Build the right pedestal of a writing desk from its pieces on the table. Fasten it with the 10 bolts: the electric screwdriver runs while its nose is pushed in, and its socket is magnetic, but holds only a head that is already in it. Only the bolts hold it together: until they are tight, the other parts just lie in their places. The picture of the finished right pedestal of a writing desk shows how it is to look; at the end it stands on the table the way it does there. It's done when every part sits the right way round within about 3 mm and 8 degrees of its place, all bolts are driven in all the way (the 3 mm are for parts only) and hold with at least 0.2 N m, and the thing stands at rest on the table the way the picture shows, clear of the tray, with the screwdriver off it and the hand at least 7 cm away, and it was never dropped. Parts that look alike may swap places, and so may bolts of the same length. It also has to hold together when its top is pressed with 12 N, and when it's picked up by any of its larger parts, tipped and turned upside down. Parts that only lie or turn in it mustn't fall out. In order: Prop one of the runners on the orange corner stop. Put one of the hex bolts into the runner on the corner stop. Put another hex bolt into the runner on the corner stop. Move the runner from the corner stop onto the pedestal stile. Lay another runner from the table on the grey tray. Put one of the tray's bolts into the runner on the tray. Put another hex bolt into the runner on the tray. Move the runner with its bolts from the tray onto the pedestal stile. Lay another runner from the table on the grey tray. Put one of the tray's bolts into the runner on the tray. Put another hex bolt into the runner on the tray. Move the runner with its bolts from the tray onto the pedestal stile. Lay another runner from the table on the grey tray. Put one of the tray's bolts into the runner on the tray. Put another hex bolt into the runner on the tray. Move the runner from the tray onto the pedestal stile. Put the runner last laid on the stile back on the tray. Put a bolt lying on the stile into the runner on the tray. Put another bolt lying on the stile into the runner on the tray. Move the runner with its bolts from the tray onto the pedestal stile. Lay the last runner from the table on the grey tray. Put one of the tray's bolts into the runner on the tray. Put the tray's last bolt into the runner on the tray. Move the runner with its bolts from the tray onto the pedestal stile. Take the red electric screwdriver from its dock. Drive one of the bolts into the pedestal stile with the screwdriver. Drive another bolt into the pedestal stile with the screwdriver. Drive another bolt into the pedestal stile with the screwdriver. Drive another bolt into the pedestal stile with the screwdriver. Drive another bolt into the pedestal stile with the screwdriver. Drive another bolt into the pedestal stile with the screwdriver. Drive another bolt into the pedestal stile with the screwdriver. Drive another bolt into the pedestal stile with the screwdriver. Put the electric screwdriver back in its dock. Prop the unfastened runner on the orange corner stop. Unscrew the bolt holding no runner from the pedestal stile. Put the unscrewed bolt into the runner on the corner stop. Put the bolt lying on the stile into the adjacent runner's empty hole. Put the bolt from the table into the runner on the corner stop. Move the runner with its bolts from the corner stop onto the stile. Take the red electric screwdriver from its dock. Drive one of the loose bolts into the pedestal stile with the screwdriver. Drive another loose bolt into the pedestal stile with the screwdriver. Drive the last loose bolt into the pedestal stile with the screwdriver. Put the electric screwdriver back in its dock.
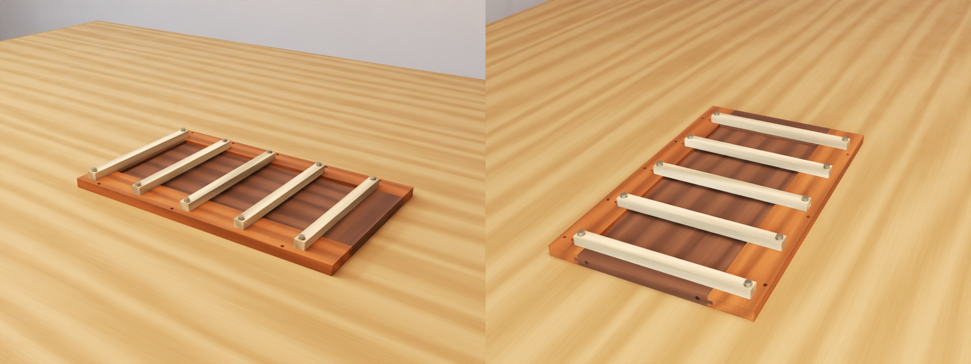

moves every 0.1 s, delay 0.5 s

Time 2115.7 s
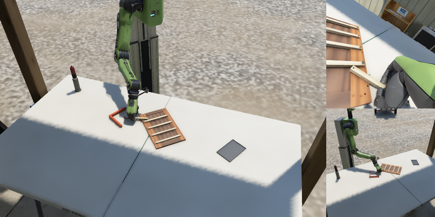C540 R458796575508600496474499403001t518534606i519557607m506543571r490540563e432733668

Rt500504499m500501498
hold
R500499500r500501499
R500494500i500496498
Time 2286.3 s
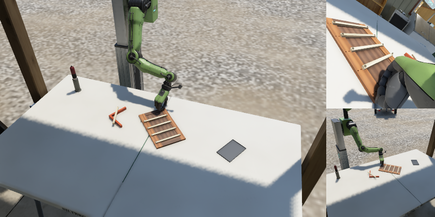C540 R500792596498600498434497425000t517538605i519554607m506544576r490541568e455727655

Rt499496500i501505500
Rt500497500
Rt502498500i499502500
Rt503499500i498501500
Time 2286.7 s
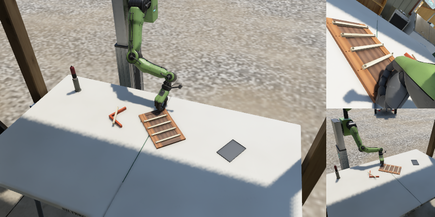C540 R500792596498600498434497425000t516538605i520553607m506544576r490541568e455728655

Ri497501500
Rt502501500i499499500
Rt501502500i500496500
Rt500505499i500494499
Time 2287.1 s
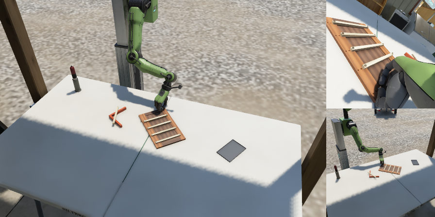C540 R500793596498600498434497425002t515534605i521558607m506544576r490541568e455728655

Rt499505499i500494499
hold
hold
hold
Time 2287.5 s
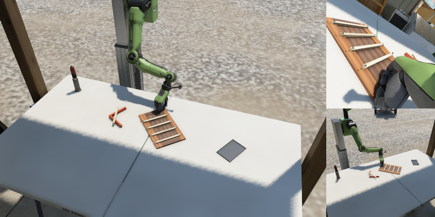C540 R500793596498600498434497425003t518534605i519559607m506544576r490541568e455728655

hold
hold
hold
hold
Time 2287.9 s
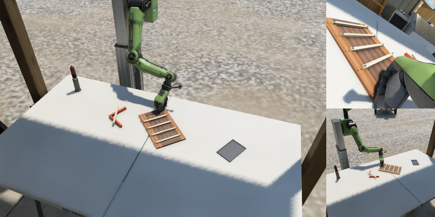C540 R500792596498600497434497425000t518537605i519554607m506544576r490541568e455728655

hold
hold
Rt501500500i500499500
Rt500498500i500503500
Rt500496500i500505500
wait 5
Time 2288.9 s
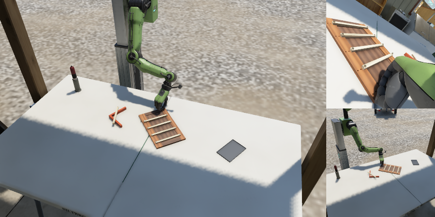C540 R500792596498600498434497425000t518537605i519556607m506544576r490541568e455728655

Rt500500501i499501501m500500499r500500499
Rt500499502i499502501m500500498r500499499
hold
hold
hold
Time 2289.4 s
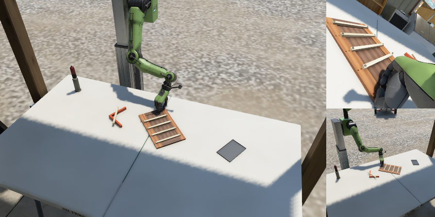C540 R500793596498600498434497425004t517533606i518560608m506544575r490540567e455728655

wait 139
Rt500501500i500499500
Rt500505500i500495500
hold
Ri501495500
Rt500497500i501495500
Ri501495500
Rt500500499i500498499m500500499r500500499
Ri500499498m500500497r500500497
Rt500504499i500498498
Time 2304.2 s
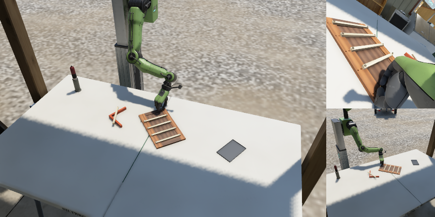C540 R500793596498600498434497425000t517537607i518557608m506544574r490540567e455728655

Rm500500497r500500497
Rm500500497r500500497
Rt501501499r500501498
Rm500500498r500501498
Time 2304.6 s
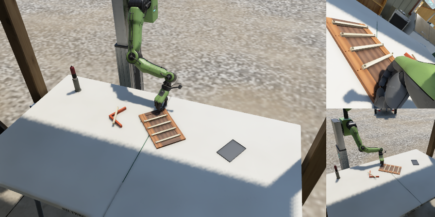C540 R499793596498600498434497425000t517535606i519554608m506544574r490540566e455728655

hold
hold
hold
hold
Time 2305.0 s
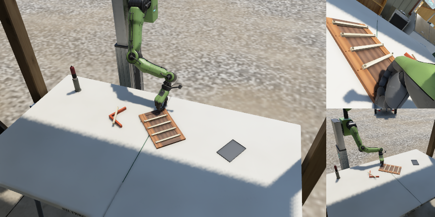C540 R500793596498600498434497425000t517537606i519554608m507544570r490540562e455728655

Rt500501500
hold
hold
hold
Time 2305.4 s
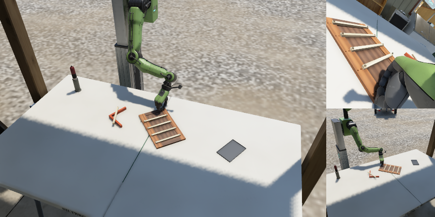C540 R500793596498600498434497425000t518536606i519554608m507544568r490541560e455728655

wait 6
Rt500500499i500500499m500500501r500500501
Rt500498500i500504500m500500502r500500502
Rt500497500i500505500m500500503r500500503
Rm500500503r500500503
Rt501499500m500500503
Rr500500502
Ri500499500m500501502
Rt500501500i500497500r500500502
Rt500504499i500494499
Rt500506499i500493499m500500501
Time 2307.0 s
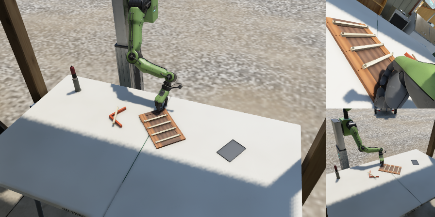C540 R500793596498600498434497425003t518534606i519559608m507544573r490541564e455728655

Ri501495499
Rt499503499
Ri501496499r500500501
Rt498503499i501496499m500500501
Ri502496499
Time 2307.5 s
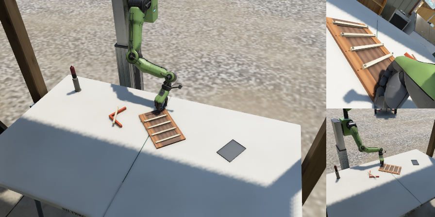C540 R500793596498600498434497425000t518537605i519555607m507545574r490541566e455728655

Rt497504500
Ri502497499
Ri501496499
Rt500503500
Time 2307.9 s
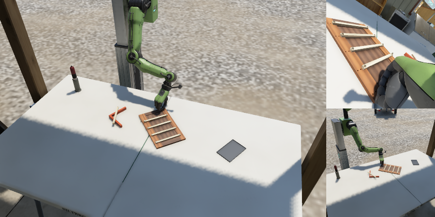C540 R500792596498600497434497425000t517538605i520554608m507545575r490541567e455727655

Rt498499501i502500500
Rt496497501i504503500
Rt496496500i504504500
R500500500500500500500t499496500i501504500
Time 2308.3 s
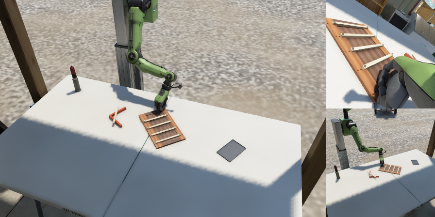C540 R500792596498600497434497425000t513540605i523552608m507545576r490541567e455727655

Rt504497500i496504500
Rt508497500i493504500
R500500500t508498500i493503500
Rt505500499i496499499
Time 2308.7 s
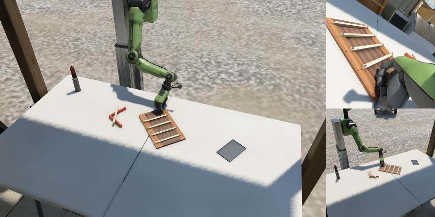C540 R500793596498600498434497425000t509537606i526554608m507545576r490541567e455728655

Rt502502499i499496499
Rt501505499i501493499
Rt500505499i501494499
Rt499504500
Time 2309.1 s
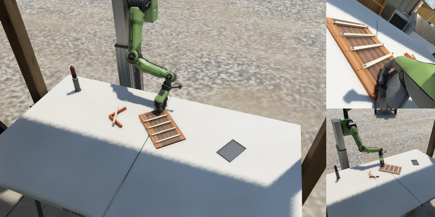C540 R500793596498600498434497425003t515534606i521558608m507545576r490541567e455728655

hold
Rt498503499i501497499
Rt498503499
Rt498503499i502496499
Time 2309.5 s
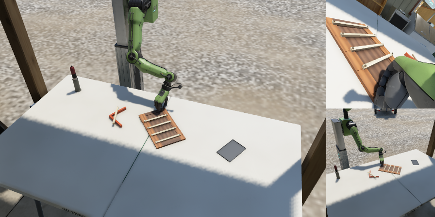C540 R500793596498600497434497425000t519537605i520554607m507545576r490541567e455728655

Rt498504499
Rt498504499i502496499
Rt498504499
Rt497500500i501500500
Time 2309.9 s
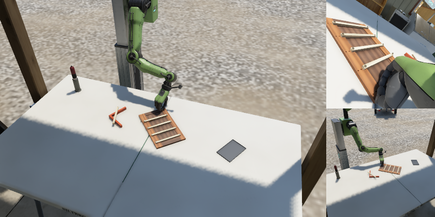C540 R500792596498600497434497425000t516538605i520553607m507545576r490541567e455728655

Rt496498501i503503501
Rt495496501i504505501
Rt498497500i503504500
Rt502497500i498504500
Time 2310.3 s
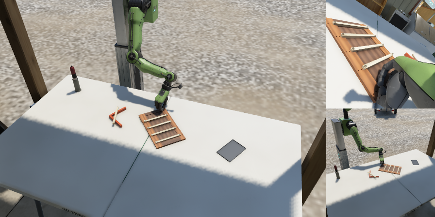C540 R500792596498600498434497425000t514539605i523550607m507545576r490541567e455728655

Rt507497500i494504500
Rt508498500i492503500
Rt506499500i494500500
Rt503501499i498497499
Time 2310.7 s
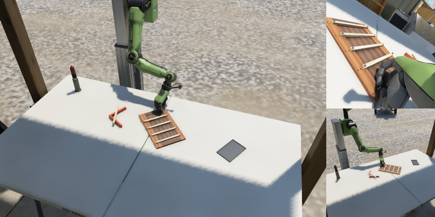C540 R499793596498600498434497425000t509537606i527555608m507545576r490541567e455728655

Rt501504499i500494499
Rt501505499i501494499
Rt500504499i501495499
Rt499503500
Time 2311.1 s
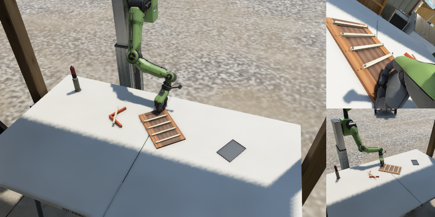C540 R499793596498600498434497425003t517534606i519558608m507545576r490541567e455728655

Rt498503499
Rt498503499i502497499
Rt498504499i502497499
Rt498504499
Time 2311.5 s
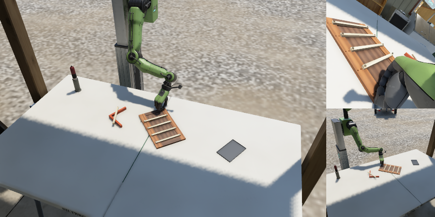C540 R500792596498600497434497425000t518537605i519554607m507545576r490541567e455728655

Rt498504499i501496499
Ri501496499
Rt499503500
Rt497499501i502500500
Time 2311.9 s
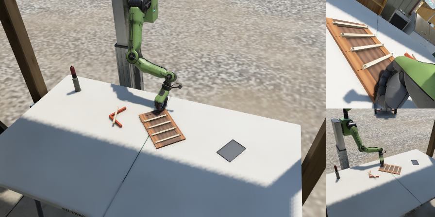C540 R500792596498600497434497425000t516538605i521553607m507545576r490541567e455728655

Rt496496501i504503500
Ri504504500
Rt500496500i500505500
Rt505497500i496504500
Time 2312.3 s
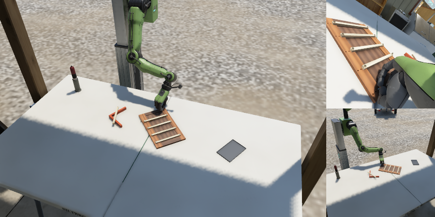C540 R500792596498600497434497425000t513540605i523552607m507545576r490541567e455728655

Rt508497500i493503500
Rt508499500i494501500
Rt504501500i496499500
Rt502503499i499496499
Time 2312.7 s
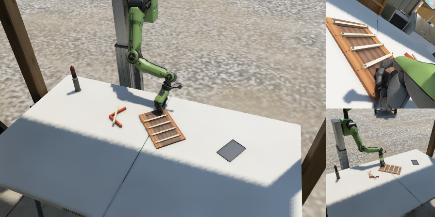C540 R500793596498600498434497425000t509536606i527555607m507545576r490541567e455728655

Rt500505499i500494499
Ri501494499
Rt499504499
Rt499503499
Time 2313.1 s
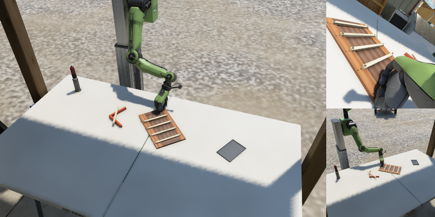C540 R500793596498600498434497425002t518534606i519558607m507545576r490541567e455728655

Rt498503499i501497499
Rt498503499i502496499
Rt497504499
Ri502496499
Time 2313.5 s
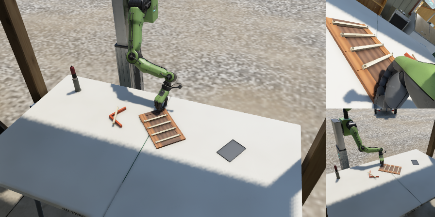C540 R500792596498600497434497425000t518537606i519554607m507545576r490541567e455728655

Rt498504499
Rt499504499
Rt498500500i502500500
Rt496497500i504503500
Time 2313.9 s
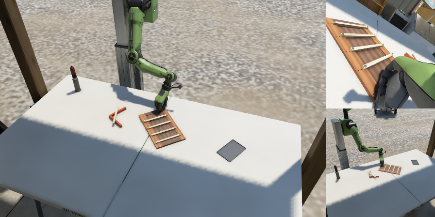C540 R500792596498600497434497425000t515538606i521553607m507545576r490541567e455728655

Rt495496501i504505501
Rt498497500i501504500
Rt503497500i497504500
Rt508497500i494504500
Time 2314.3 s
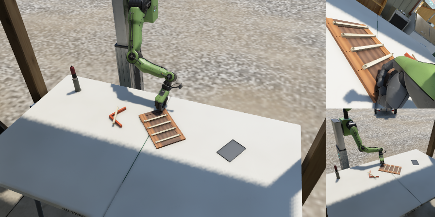C540 R500792596498600497434497425000t513540605i523550607m507545576r490541567e455728655

Rt509498500i493503500
Rt506500500i495500500
Rt502502500i498496500
Rt500505499i500494499
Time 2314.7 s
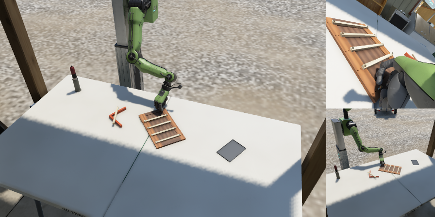C540 R499793596498600498434497425000t510536606i525556607m507545576r490541567e455728655

Rt500505499i501494499
Rt500504499
Rt499503499i501496499
Rt498503499
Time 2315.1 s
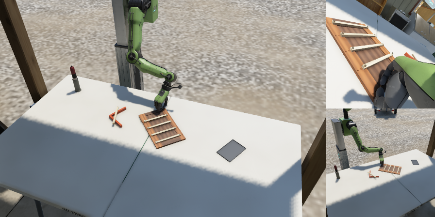C540 R500793596498600498434497425002t518535606i518557608m507545576r490541567e455728655

Rt498503499i502496499
Rt498503499
Rt498504499i502496499
Rt498504499
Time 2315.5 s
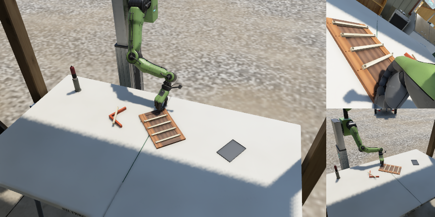C540 R500792596498600497434497425000t518537606i519554608m507545576r490541567e455728655

Ri501496499
hold
Rt497498501i503501500
Rt496496501i504504500
